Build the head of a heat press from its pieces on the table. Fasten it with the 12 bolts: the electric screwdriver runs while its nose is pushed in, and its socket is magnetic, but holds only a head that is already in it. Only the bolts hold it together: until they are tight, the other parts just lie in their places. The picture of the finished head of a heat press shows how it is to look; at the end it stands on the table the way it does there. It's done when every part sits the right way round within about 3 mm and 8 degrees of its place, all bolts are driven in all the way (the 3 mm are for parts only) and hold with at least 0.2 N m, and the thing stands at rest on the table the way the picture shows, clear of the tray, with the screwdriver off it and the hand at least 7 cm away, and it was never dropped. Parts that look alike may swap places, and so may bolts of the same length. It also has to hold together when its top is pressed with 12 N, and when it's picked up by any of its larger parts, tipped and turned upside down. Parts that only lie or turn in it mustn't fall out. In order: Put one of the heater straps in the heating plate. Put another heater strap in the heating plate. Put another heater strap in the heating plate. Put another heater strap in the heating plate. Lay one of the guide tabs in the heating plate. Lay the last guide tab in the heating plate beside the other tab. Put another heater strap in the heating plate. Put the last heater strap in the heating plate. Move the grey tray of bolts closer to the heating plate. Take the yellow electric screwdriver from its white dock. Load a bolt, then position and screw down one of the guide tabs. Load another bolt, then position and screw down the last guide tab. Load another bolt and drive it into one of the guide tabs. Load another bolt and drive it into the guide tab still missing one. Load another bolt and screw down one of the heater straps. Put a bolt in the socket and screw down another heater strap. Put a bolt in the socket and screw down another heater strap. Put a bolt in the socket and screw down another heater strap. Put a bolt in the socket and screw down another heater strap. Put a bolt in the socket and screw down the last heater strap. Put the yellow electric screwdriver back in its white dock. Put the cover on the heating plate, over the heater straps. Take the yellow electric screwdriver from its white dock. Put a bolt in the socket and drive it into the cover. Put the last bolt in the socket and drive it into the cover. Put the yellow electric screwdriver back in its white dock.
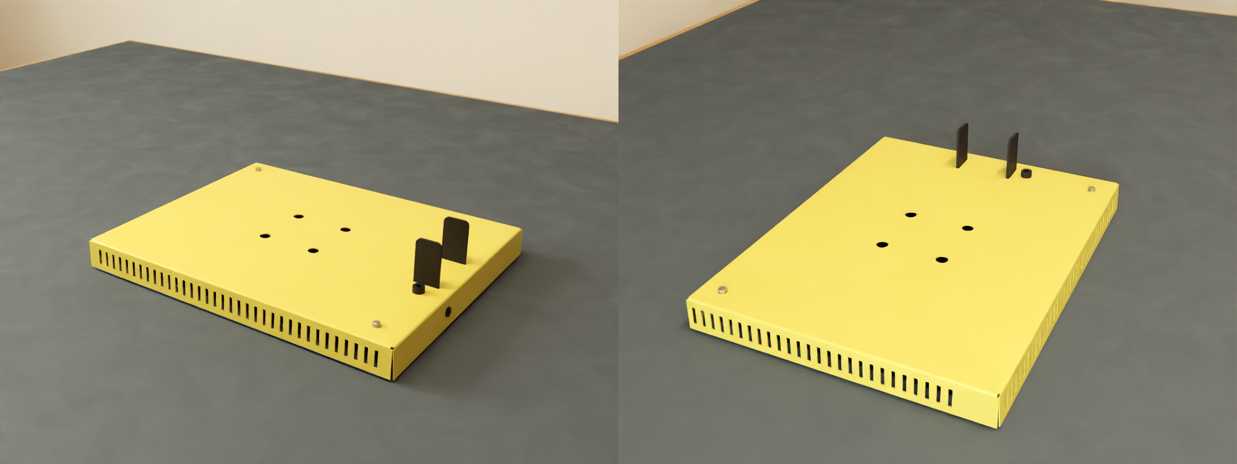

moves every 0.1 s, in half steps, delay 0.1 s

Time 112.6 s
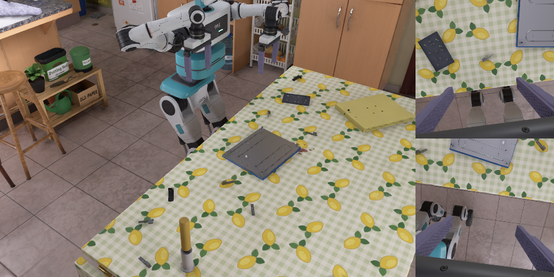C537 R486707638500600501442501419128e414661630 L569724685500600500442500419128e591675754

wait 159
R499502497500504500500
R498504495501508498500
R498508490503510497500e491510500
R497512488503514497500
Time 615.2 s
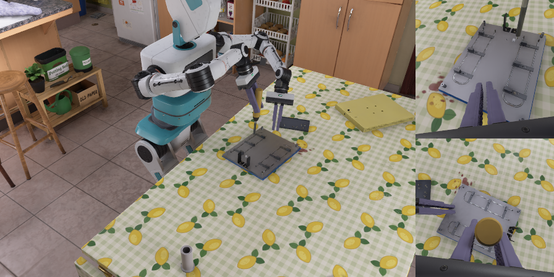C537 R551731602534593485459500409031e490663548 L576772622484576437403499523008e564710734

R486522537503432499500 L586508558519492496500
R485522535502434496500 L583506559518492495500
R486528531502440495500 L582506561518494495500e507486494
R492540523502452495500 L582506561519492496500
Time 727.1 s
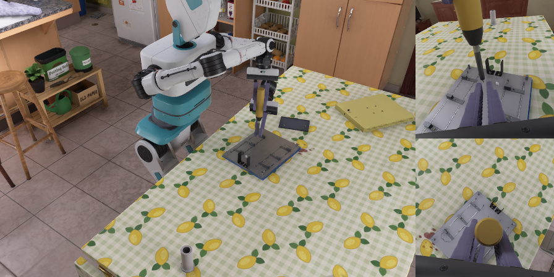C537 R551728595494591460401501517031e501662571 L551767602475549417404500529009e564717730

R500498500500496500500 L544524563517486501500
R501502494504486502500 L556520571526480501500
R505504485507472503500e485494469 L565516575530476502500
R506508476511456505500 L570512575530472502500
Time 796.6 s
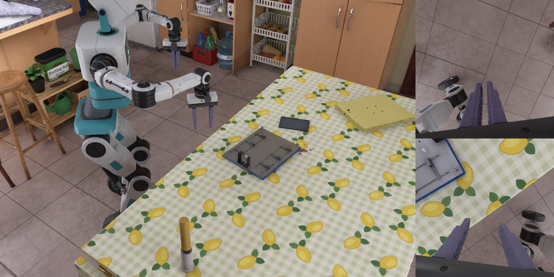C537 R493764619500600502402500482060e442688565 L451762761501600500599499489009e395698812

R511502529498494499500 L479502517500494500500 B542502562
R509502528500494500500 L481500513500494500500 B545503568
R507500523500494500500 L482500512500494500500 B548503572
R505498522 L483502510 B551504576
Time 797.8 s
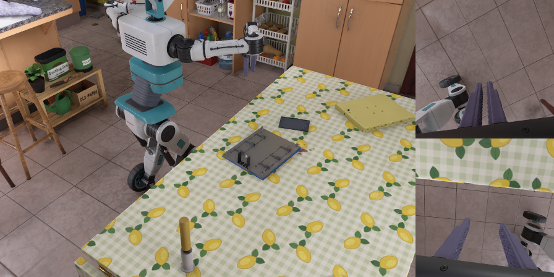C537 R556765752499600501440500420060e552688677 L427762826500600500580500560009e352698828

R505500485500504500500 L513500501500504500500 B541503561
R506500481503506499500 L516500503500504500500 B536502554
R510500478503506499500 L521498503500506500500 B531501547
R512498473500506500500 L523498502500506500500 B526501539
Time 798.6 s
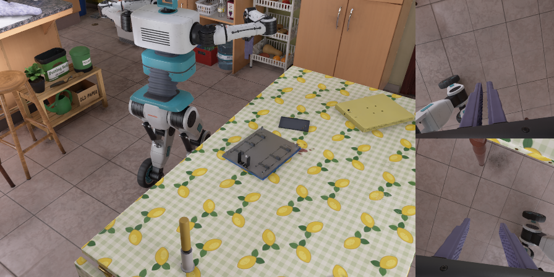C537 R559765802499600501459500409060e574688729 L418762848500600500566500575009e344699832

R520500465500508500500 L532500506502508501500e529506519 B503500495
R520500465500508500500e504500462 L533500504503508499500 B507500487
R516502468499508502500 L532502506500508500500 B512500479
R516498474500506500500 L530498507500506500500 B517499472
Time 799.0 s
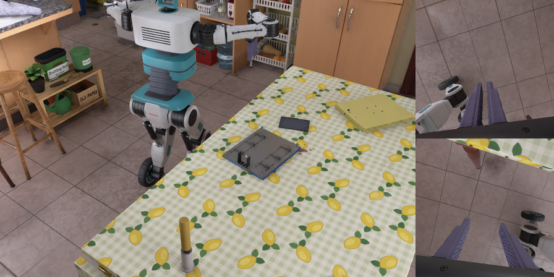C537 R563765796500600501453501412060e576689721 L425762850500600500570500572009e353700839

R514502469500506500500 L528500501500506500500 B521499465
R513502471500506500500 L526500501500506500500 B525499458
R510500472500506500500 L526502501500506500500 B529499451
R508500473500506500500 L524500500500506500500 B533499445
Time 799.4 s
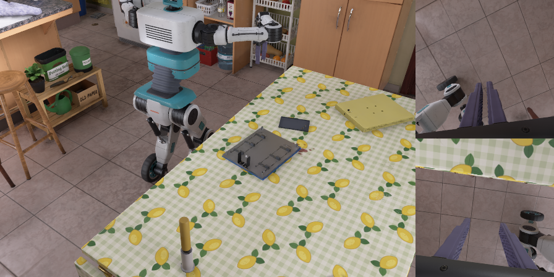C537 R577765782500600502439501421060e577689707 L450762859500600500581500559009e375701857

R507502475499506502500 L523500497500506500500 B536498440
R504500476497506501500 L521500496500506500500 B538498435
R502500475498506499500 L521500496500506500500 B541497430
R502500477500506500500 L518500495 B543497426
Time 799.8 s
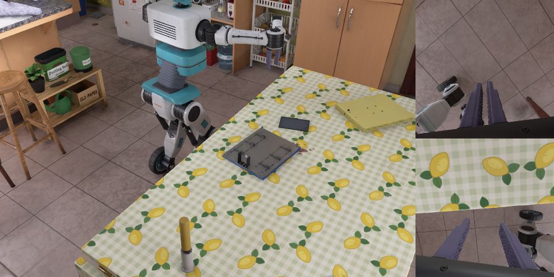C537 R592765764500600501423500436060e577690690 L486762867500600500592500539009e412701880

R501502483 L515500496500504500500 B545497423
R499500487500502500500 L512500497 B546497421
R499500488500502500500 L509500495501504498500 B547496419
R499500488500502500500 L507500494 B548496418
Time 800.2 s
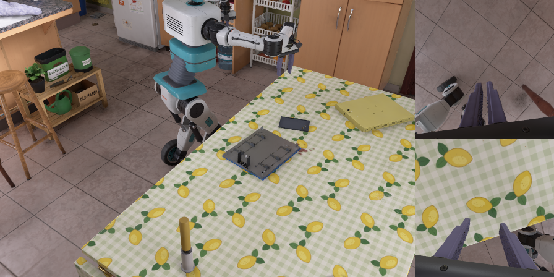C537 R605765740500600501409501459060e571691672 L530762868500600499599500513009e462701898

L504500495 B548496418
L503500499 B548496419
B547497420
R501500503 L499500502 B545497422
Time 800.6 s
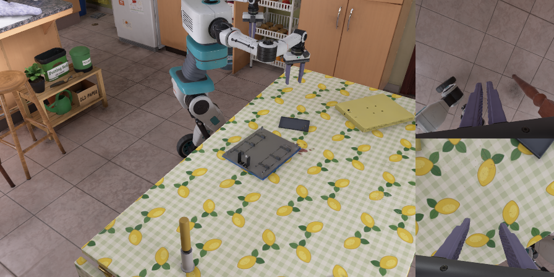C537 R613764714501600501401501484060e562691658 L573762857500600500599500487009e515702904

R502500505 L496500505500498500500 B543497425
R506500507499498502500 L493500506 B542497429
R507502510 L492500508500498500500 B540498433
R510500513500496500500 L493500510500496500500 B537498437
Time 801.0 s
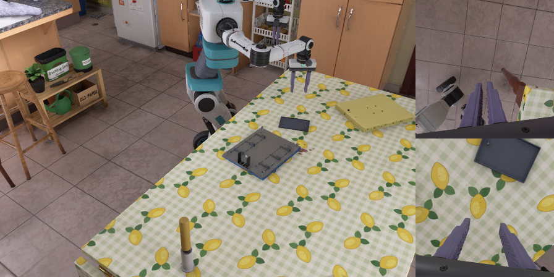C537 R615765692500600501400500507060e554691648 L608762840500600500594500465009e562702899

R511500514 L492498514 B533498442
R514500513500496500500 L489498515501496498500 B529498449
R515500515500494500500 L490500517500494500500 B526499456
R518498519500494500500 L491500520500494500500 B522500462
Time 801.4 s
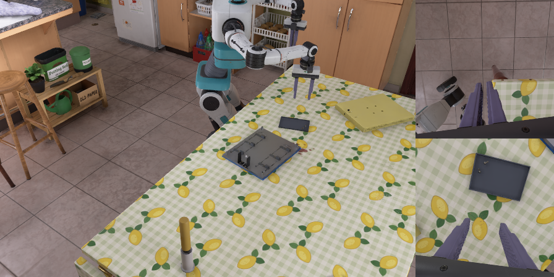C537 R616765676500600501402500522060e549690643 L631762824500600500588500452009e596701890

R520500520500494500500 L490500522500494500500 B518500469
R522500521500494500500 L489500524500494500500 B514500477
R522500519500494500500 L489500524500494500500 B509500485
R524498519498494499500 L489500524500494500500e481490522 B504500492
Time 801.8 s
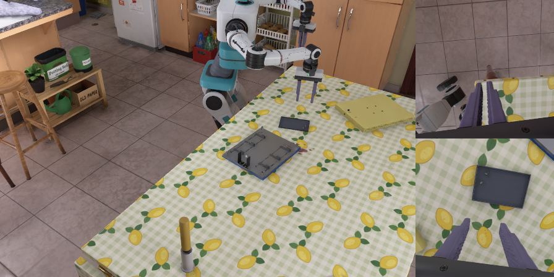C537 R618765670500600501404500526060e550690641 L641762817500600500585500447009e611701885

R523498521498494499500e529490509 L489498526500494500500 B501500497
R519498517500494500500 L491498520500494500500e484496517 B501500499
R511500509 L497502512 B502500498
B503500495
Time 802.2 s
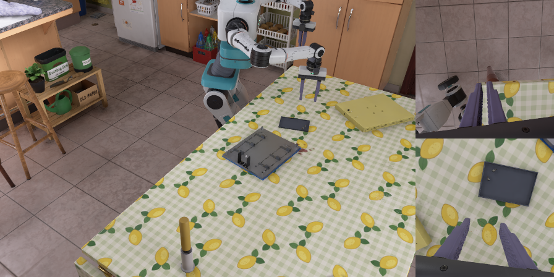C537 R623764673500600501403500524060e555688642 L642761820500600500586500450009e610699888

R499500497 L501498498 B504500493
R495500496 L500498496 B505500492
R495500496 L502500495 B505500491
R497500497500502500500 L502500495500502500500 B506500490
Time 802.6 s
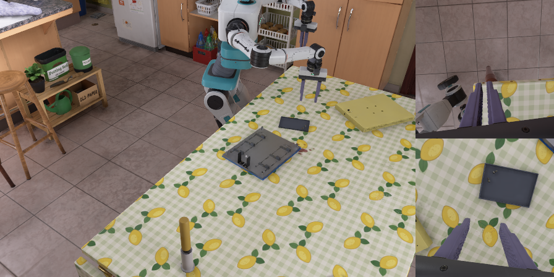C537 R623765671500600501403500525060e554689642 L644762817500600500586500449009e614700886

R497500497 L502500496 B507500489
R497500497 L502500496 B508500488
R495500496 L502500496 B508500487
R495500498500502500500 L502500496500502500500 B508499485
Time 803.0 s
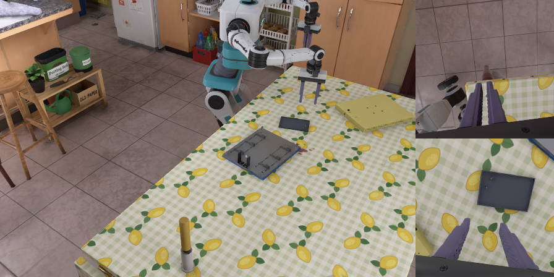C537 R621765666500600501404500529060e551689640 L649762812500600500583500445009e621700882

R495500498 L502500496 B509499484
L500500496 B509500484
L501500498 B509500484
B510500483
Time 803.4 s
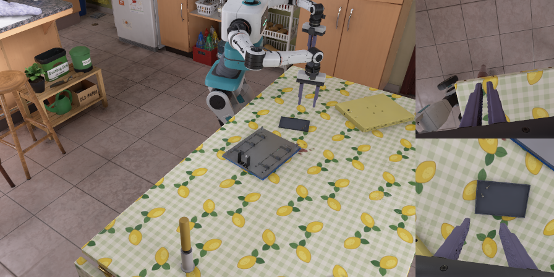C537 R619765660501600501406500535060e547689638 L654762804500600500580500440009e630700876

R498500499 L501500498 B510500483
B510500483
R498500499 B510500483
L500500500 B511500483
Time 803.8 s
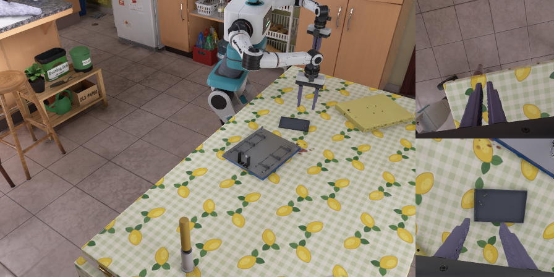C537 R617765655500600501408500539060e544689636 L660762797500600500577500436009e639700869

R498500499 B510500483
B510500483
B509500483
B509500484
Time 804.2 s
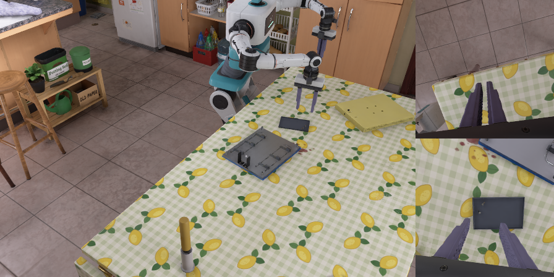C537 R614765650501600501410500544060e541689635 L665762789500600500574500432009e649700862

R502500501 L499500502 B509499485
R504500502 B509499486
R505502502 L498500504 B508500487
R505500502 L500500504 B507500488
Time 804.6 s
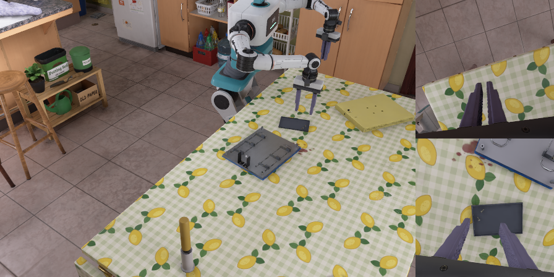C537 R612764645501600501412500548060e538689633 L669762782500600500570500429009e656700856

R505498504 L499500506 B506500489
R504500502500498500500 L500500504500498500500 B505500491
R504500502 L500500504 B505500492
R505500502 L500500504 B504500493
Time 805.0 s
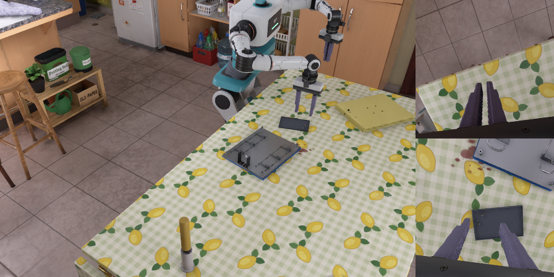C537 R611765642500600501414500551060e537689633 L672762778500600500568500427009e661700852

R505500502 L498500504 B503500494
R505500502500498500500 L498500504500498500500 B502500496
R505500502 L499500506
R505500502 L499500506500498500500
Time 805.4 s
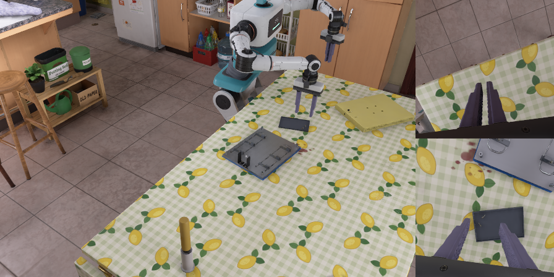C537 R612765641500600501414500551060e537689632 L673762776500600500568500426009e663700850

R505500502 L499500506
R504500502500498500500
hold
hold
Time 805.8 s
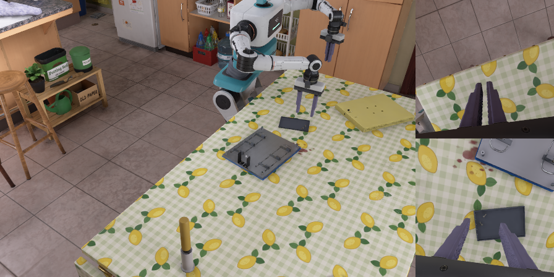C537 R613765641500600501414500551060e539689632 L673762777500600500568500427009e663700851

hold
hold
R502500501
hold
R500500500
R500500500
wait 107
R503500503500498500495 L503500497498502499500
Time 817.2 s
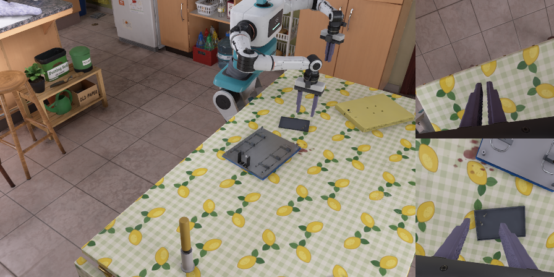C537 R613765642500600501414500550060e539689632 L673762777500600500568500427009e663700851

R516502514500492500500 L517504486495514496500
R532506527500484500486 L533506471492526492500
R551508542499474502500 L553508456488540488500
R565510555499468502490 L567506442486552483503
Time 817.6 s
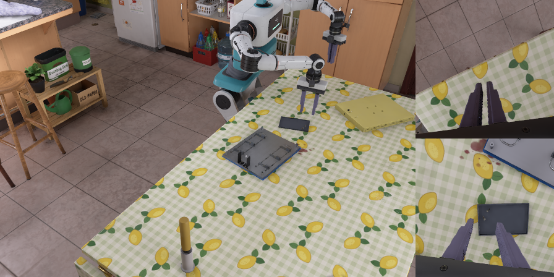C537 R618765646500600501410500543046e543689633 L678763772503600495557494418009e663701850

R573512563499464502500 L575504435485558476503
R575514562499464502490 L579504430485560474503
R575512562499464502500 L577508429487560470503e510506474
R577510563502462501490 L575512430488560468497
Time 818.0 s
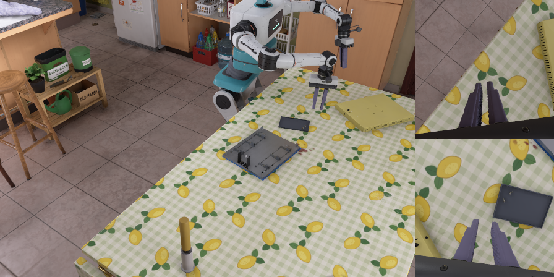C537 R634768659497600500401498517026e562690637 L694764758515597481515479403012e666703844

R576510565502462501500 L575514435491560465500
R574512566500462500492 L578512434492558464495
R572512565500464500500 L579506430493556462500
R566516558500466500494 L578502427496554459500e511508461
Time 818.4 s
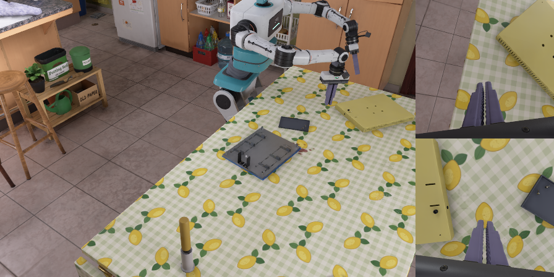C537 R651771673496600500401496488006e582691647 L710767743526590466466475409005e667705838

R558526548500470500500e558512556 L578502427498552455500
R544536535500478500500 L579500430499552453495
R526544520500488500500 L583500432501550454500
R508548508 L583502432502548451500e504510443
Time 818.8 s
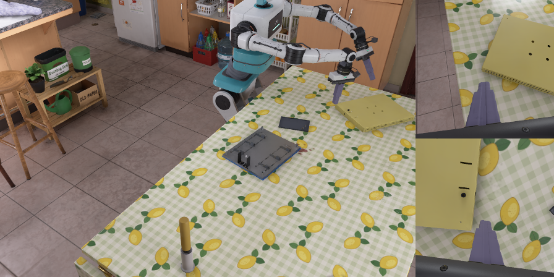C537 R662777683495600499405495468000e595695659 L727767727536580452427492432000e669708828

R502530501 L579504430503544449500
R500508500501500498500 L575508435503540449500
L560524448503532458500
L543534462503522469500
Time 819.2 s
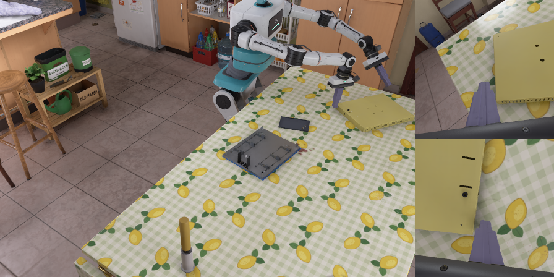C537 R663782683495600499406495467000e597698661 L743770713545567440412523459000e669712814

L522522479502510481500
R500500500
hold
L502500501500500500500
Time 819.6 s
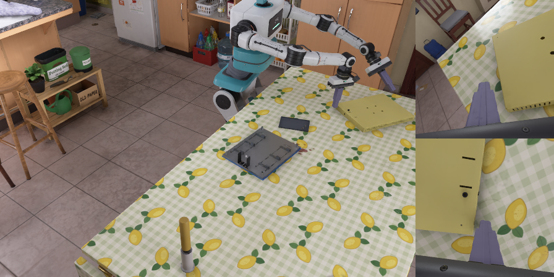C537 R663782683495600499406495467000e596698661 L747773709548562438412533466000e668716807

hold
hold
hold
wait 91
R499504502 L499516502
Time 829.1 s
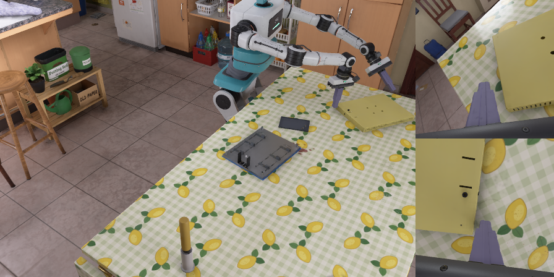C537 R663782683495600499406495467000e596698661 L747773709548562438412533466000e668716807

R501510503 L498536504
R501518503 L497548503
R500522500 L497546501
R499518497 L497532501
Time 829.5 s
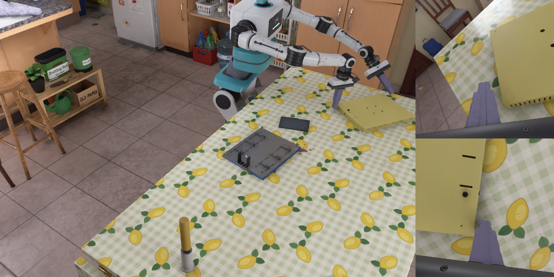C537 R663784684495600500406495467000e597699662 L747780709547562438412533466000e667719805

L500514500
hold
R500500500
hold
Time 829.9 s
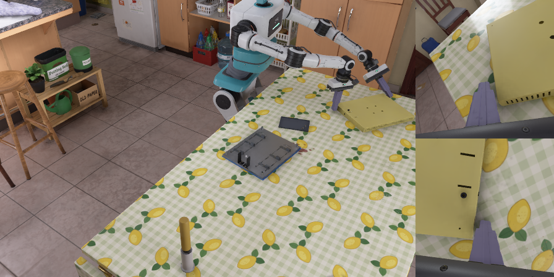C537 R663787684495600499406495467000e597700662 L747784709548562438412533466000e665721804

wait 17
R502500501 L498500499
R507500503502498496500 L491500496499504502500
R513500506502498495500 L485502495499506502500
R517500505 L481502494499504502500
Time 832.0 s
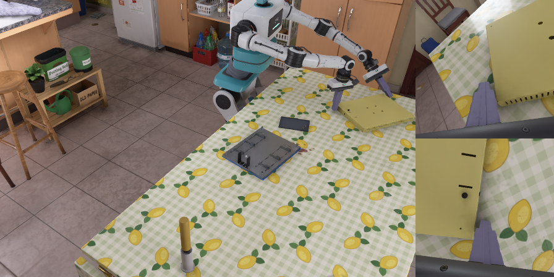C537 R663787684495600500406495467000e597700662 L746784709547562438412533466000e665721804

R516500507501500498500 L482500492499502502500
R516500509 L482500492
R517500510 L472500490501500503500e508490512
R504500511501498494500 L457502489505498509500
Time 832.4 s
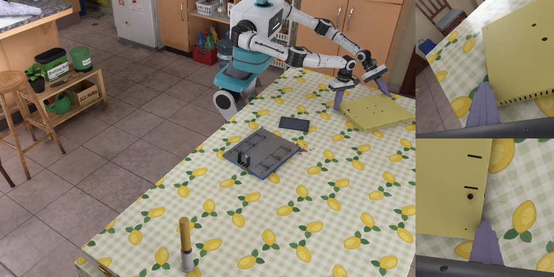C537 R665787684496600500406496467000e598701664 L744784709546562437411533468000e666722806

R483500508501494494500 L434506490509496515500
R460500506502492495500 L408506494514492522500
R447502505504492495500 L395508499519490526500
R443502505504490495500 L391508500520488529500e505478502
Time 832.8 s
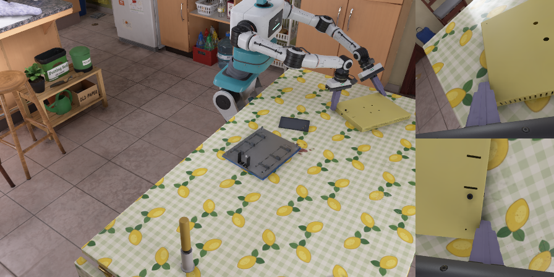C537 R660787684497600499407496464000e594700658 L737785712546570445412529463000e668718811

R441504509503490497500 L390508501519488530500
R441504509505490498500 L389510503519490530500
R442502507505490498500 L389508503518492532500
R442502507505490498500 L388506505518492532500e503484479
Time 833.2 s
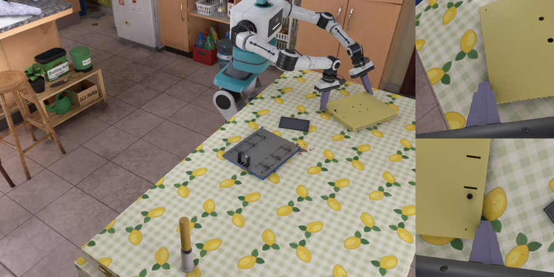C537 R645787683498600498410497457000e584698649 L720785717538584463412521456000e669714812

R442502507504490500500 L388506505518492532500
R444500508504492500500 L390504506518492532500
R450500509503492497500 L395504504517494531500
R463500510503492497500 L411504498512496527500
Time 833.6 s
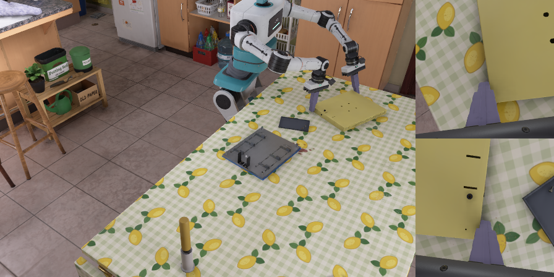C537 R631787682497600498413497451000e574696642 L702786722524595479414511450000e669711809

R478500510 L429502492508498521500
R493500510505498498500 L449502486504502515500
hold
hold
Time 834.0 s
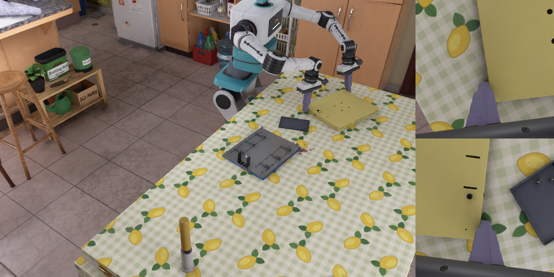C537 R624787681497600498414497448000e569696639 L693786725515598487416506447000e669711807

hold
hold
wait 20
R507500510 L474500484
R503500508 L478500486
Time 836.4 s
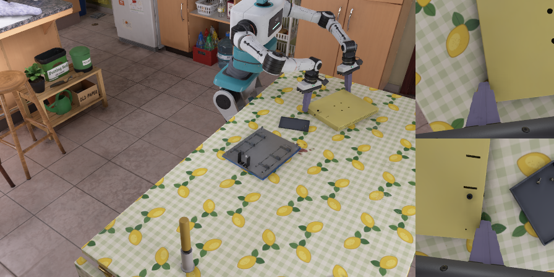C537 R624787681497600498415496448000e569696639 L692786725515598488415506447000e669711806

R499500508 L483500488
R497500507 L490500489
R494498504 L493500490
R493498501 L498500495
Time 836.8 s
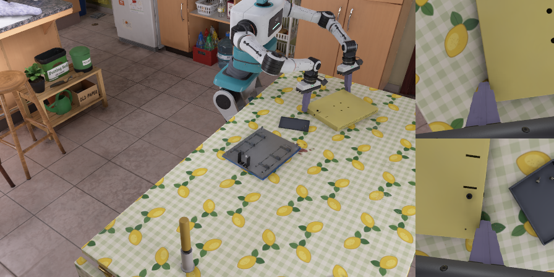C537 R623787681498600499415498448000e567696639 L692786725513598488415504448000e669711806

R487500494499500502500 L503500499500500500500
R483500488496500505500 L510500502502498496500
R486500492498500505500 L511500505502500496500
L506500505501500498500
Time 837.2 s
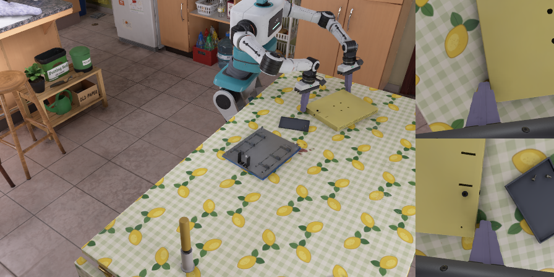C537 R620786680497600499415496448000e566696638 L693786725513598488415505448000e669711806

R498500499
hold
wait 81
R500498500 L500498500
R501484498 L501482498
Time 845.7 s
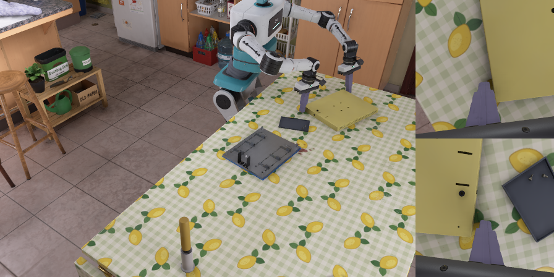C537 R620786680495600498415495448000e566695638 L694786725514598488415506448000e669710806

R499466497500500500514 L501462498500500500514e506476501
R504452491500504500508 L496448498502508501500
R514444484500508500530 L493444497504518502540
R533454471501518498500 L484458491507534503540
